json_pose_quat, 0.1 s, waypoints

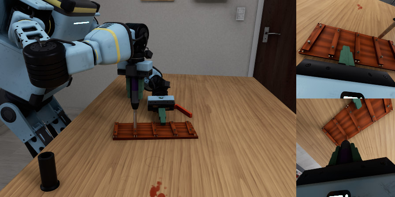R 436 -257 160, 0 0 -100, 98 -21 0, 30. L 532 -165 23, 17 -85 -50, -98 -19 -1, 0. Base. Camera 581 -1079 431, -11 94 -32, 99 12 1
{"right": {"position": [0.436, -0.257, 0.160], "rotation": [0.000, -0.776, -0.630, 0.000], "gripper": 0.030}, "left": {"position": [0.532, -0.165, 0.023], "rotation": [0.316, 0.667, -0.551, 0.389], "gripper": 0.000}, "base": [0.000, 0.000, 0.000]}

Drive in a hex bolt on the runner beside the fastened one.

{"right": {"position": [0.437, -0.258, 0.152], "rotation": [0.003, -0.780, -0.626, -0.001], "gripper": 0.000}, "left": {"position": [0.531, -0.163, 0.008], "rotation": [0.311, 0.676, -0.556, 0.372]}}
